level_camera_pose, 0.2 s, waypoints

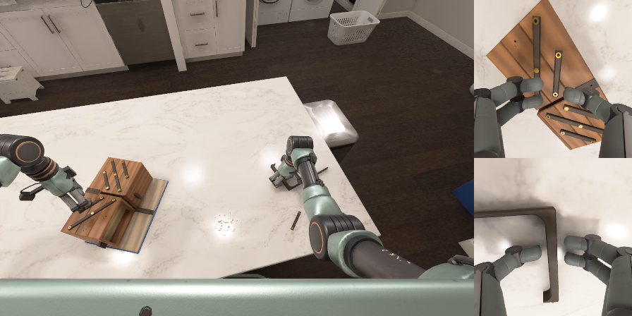R 193 784 408, -7 100 -4, -86 -8 -50, 26, tips 0 -22 129, 12 21 131, -12 21 131. L -473 606 251, 8 99 -9, -65 12 75, 23, tips 0 21 130, 12 -19 130, -12 -19 131. Base. Head 0 56. Camera 785, 0 83 56, 100 0 0
R548696352493600496414492450026t500500500i500500500m500500500 L382652313508599491435512575023t500500500i500500500m500500500 B500500500 E500500

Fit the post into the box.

R548696352493600496414491450016t500505500i500495500m500495500 Li500501500
